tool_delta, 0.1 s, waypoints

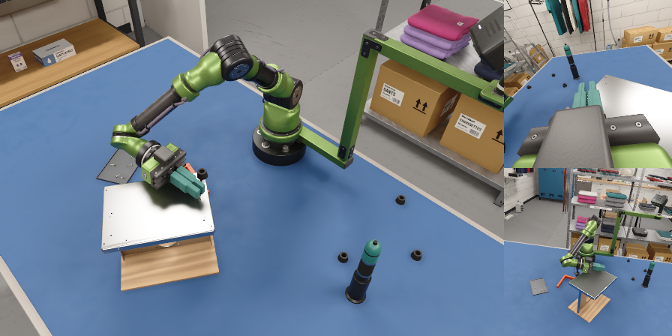R -115 694 596, 80 16 -58, -58 0 -81, 6. Camera 913, 0 72 69, 100 -1 0

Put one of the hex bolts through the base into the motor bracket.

R495499500500500500494
